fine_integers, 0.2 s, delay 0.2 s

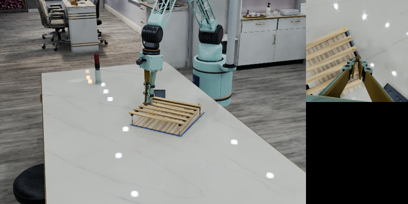R 658 606 91, 9 5 -99, 23 -97 -3, 11. Base. Camera 1115 2313 786, -25 -89 -38, -96 28 -1
65792,60615,9064,-30801,-3610,-1470,1118,0,0,0

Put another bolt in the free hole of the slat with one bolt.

65794,60472,10007,-30859,-3619,-1365,1128,0,-1,0
